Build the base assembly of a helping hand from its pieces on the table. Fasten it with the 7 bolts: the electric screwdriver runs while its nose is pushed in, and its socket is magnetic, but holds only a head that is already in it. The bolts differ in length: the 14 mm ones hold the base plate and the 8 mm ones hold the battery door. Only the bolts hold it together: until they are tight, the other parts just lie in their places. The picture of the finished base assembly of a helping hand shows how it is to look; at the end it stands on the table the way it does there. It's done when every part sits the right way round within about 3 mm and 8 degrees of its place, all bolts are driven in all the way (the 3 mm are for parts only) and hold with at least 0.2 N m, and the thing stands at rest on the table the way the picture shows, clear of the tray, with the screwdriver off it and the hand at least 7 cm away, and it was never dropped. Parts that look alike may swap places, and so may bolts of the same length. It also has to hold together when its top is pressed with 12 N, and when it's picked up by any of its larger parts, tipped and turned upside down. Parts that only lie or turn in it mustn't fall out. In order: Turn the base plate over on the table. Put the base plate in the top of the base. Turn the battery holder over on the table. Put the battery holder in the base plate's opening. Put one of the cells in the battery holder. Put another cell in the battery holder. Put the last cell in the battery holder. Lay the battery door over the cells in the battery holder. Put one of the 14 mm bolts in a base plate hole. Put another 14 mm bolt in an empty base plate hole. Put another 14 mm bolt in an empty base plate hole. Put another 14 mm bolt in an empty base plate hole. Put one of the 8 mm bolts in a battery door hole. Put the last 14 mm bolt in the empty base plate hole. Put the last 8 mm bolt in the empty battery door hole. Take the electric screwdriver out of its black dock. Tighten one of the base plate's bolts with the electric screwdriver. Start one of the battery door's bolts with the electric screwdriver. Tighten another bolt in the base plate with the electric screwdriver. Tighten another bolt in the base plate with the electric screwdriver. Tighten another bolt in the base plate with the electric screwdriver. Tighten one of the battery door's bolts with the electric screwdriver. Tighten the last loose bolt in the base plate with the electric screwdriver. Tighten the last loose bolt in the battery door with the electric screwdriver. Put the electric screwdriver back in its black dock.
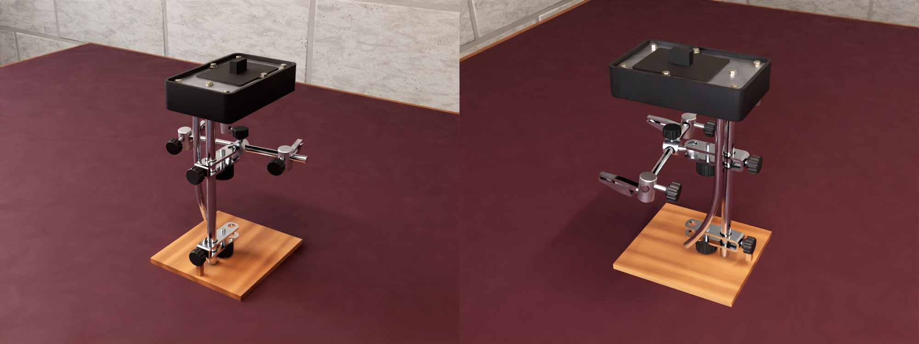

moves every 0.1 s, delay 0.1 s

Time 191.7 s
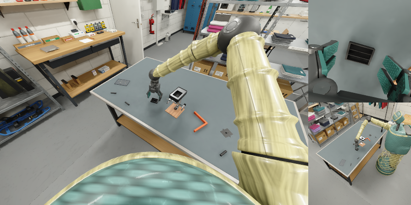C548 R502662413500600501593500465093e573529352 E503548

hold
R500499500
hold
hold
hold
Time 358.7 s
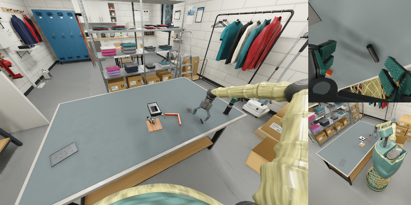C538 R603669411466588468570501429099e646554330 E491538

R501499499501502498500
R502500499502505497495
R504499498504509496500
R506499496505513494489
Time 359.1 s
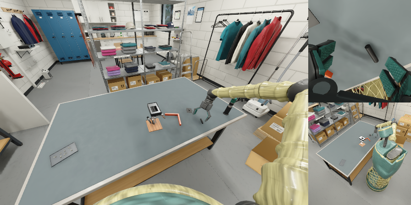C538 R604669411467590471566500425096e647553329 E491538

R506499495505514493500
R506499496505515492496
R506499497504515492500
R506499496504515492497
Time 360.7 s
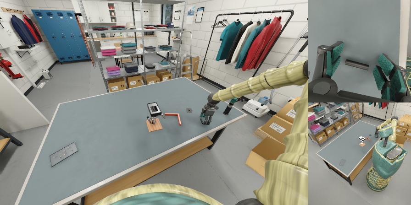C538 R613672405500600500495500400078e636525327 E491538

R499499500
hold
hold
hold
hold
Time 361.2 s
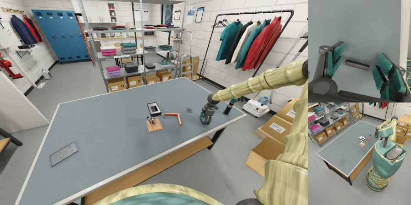C538 R613672405500600500495500400072e636526327 E491538

hold
hold
Re460475520
hold
hold
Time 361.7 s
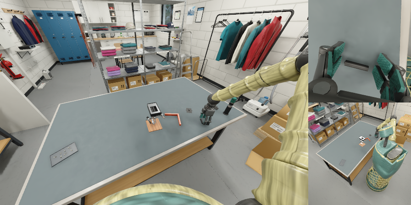C538 R612673405500600500496500400072e629523330 E491538

hold
hold
hold
hold
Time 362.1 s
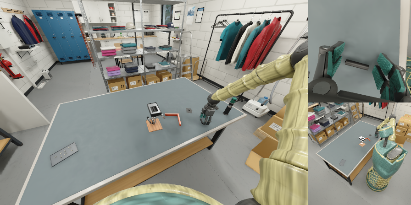C538 R612672405500600500495500400072e626520332 E491538

hold
hold
hold
hold
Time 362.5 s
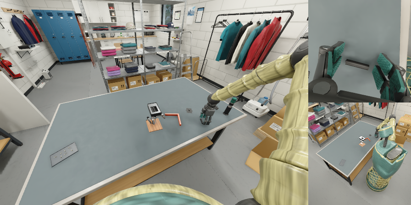C538 R613672405500600500495500400072e626520332 E491538

hold
hold
hold
hold
R500499500500500500477
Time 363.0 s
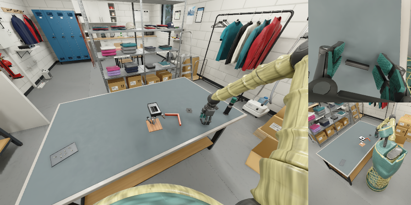C538 R613672405500600500495500400072e626520332 E491538

hold
hold
hold
hold
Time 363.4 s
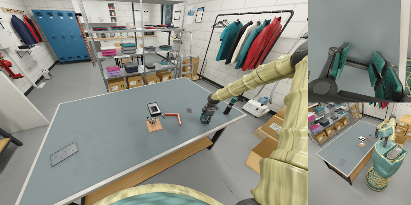C538 R613672405500600500495500400052e627520332 E491538

R499500500500500499496
hold
hold
hold
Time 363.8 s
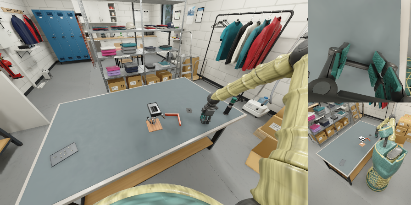C538 R613672405501600500496500400052e626520333 E491538

hold
hold
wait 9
R499497500
R498488500
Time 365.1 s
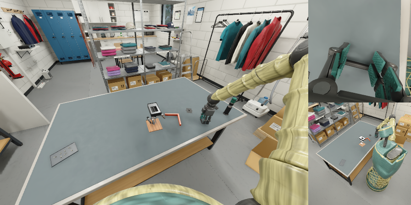C538 R613672405500600500495500400052e626519332 E491538

R494477499
R484468498500499498500
R473462497500498496500
R465462496500497495500
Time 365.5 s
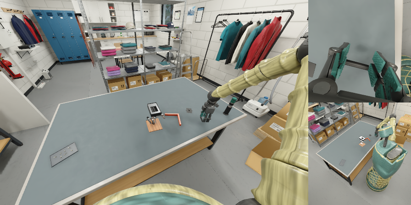C538 R609664405501600500496500400052e623513330 E491538

R462463495499496494500e465467496
R462464495499496494500
R462464496500496494500
R460464496500496494500
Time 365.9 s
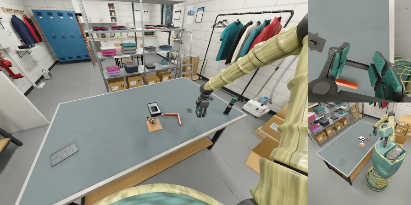C538 R594647403510600501501501400052e608498328 E491538

R458464495500496494500
R458464495500496495500
R459465496500496495500
R458465497500496494500
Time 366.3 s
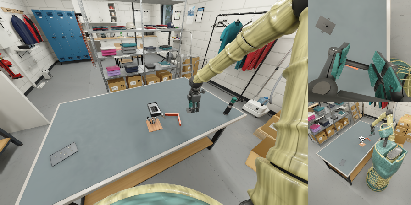C538 R574629401520598503508501400052e585482322 E491538

R457467497500496494500
R455469496500496494500e464483489
R455472494500496494500
R453476494501496494500
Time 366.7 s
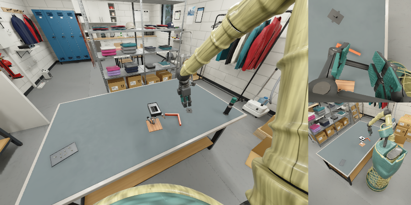C538 R557617400528596504514500401052e573476319 E491538

R450481494501496494500
R447487494501495494500
R448493493501495494500
R448501491501496494500e452502498
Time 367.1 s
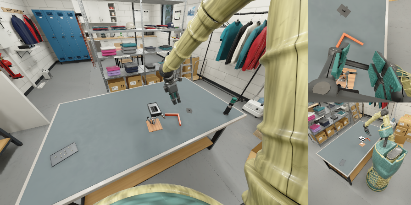C538 R536608397536593508521501402052e552471314 E491538

R449508490501497494500
R452514493501496495500
R459518497501496496500
R476520499501498498500
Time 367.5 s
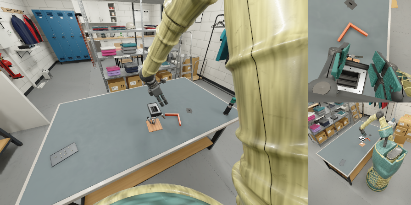C538 R513611394544589512526500404052e530474314 E491538

R492518499
R500510500
hold
hold
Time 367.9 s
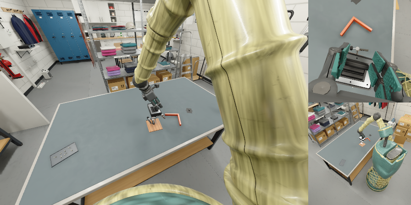C538 R507618393546588513528500404052e522478317 E491538

hold
hold
hold
hold
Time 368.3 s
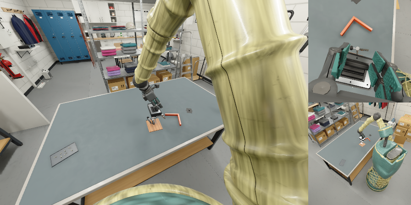C538 R507618393545588513528500404052e522478317 E491538

hold
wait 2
Re507501503
Re519502510
R500500500e529504515
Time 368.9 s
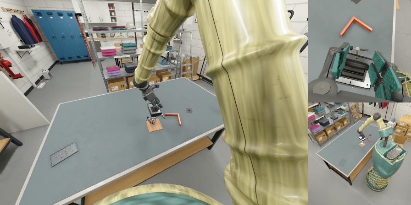C538 R507618393546588513528500404052e526478319 E491538

Re533506518
Re534508518
Re533509518
Re533511518
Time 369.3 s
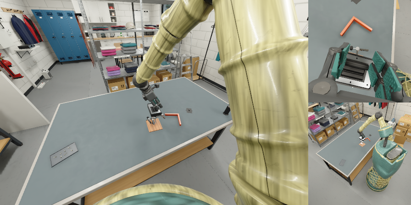C538 R507618393546588514528500404052e537480324 E491538

Re533513519
Re533515519
Re533517519
Re531519518
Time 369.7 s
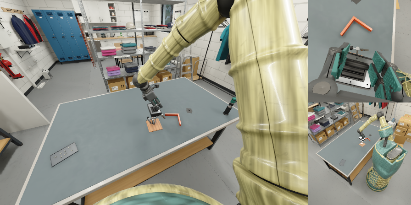C538 R507618393545588513528500404052e555488334 E491538

Re531521518
Re529522517
Re519515511
hold
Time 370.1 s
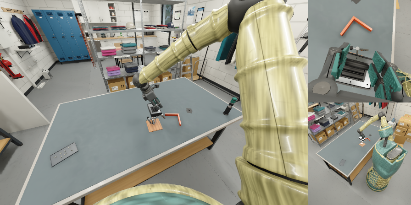C538 R507618393545588513528500404052e567496341 E491538

hold
hold
hold
hold
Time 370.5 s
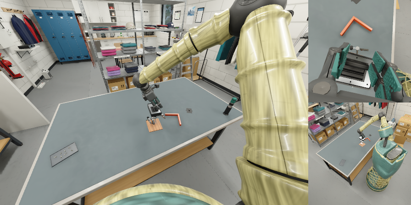C538 R507618393546588513528500404052e567496341 E491538

hold
hold
hold
hold
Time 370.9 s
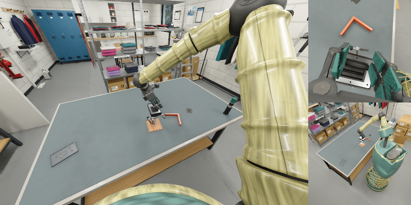C538 R507618393545588513528500404052e567496341 E491538

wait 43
R500502501
R500506502500499499500
R499507502
R499506501
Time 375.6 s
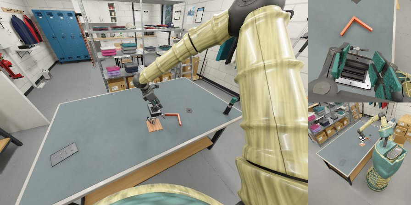C538 R507619394546588514529500404052e566496342 E491538

R500504500
R500502499
hold
R500501499
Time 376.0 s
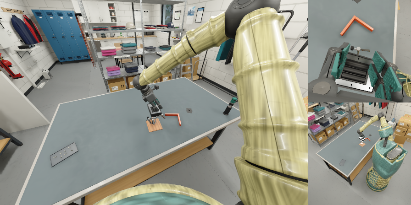C538 R507621394546588514529500404052e565497342 E491538

R500501499
hold
hold
hold
hold
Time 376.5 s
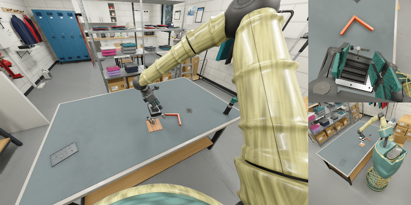C538 R507621394546588514529500404052e565497342 E491538

R500500500
Re450466472
hold
hold
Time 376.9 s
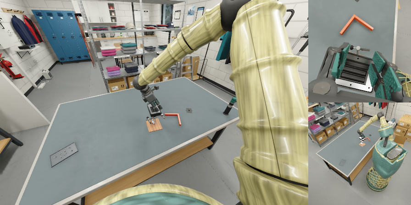C538 R506622394546588513529499404052e557493339 E491538

R499500501501500500500
R502501501
hold
hold
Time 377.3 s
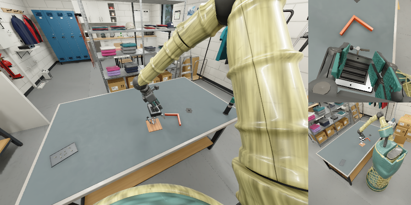C538 R507622394546588514529499404052e552489336 E491538

hold
hold
hold
hold
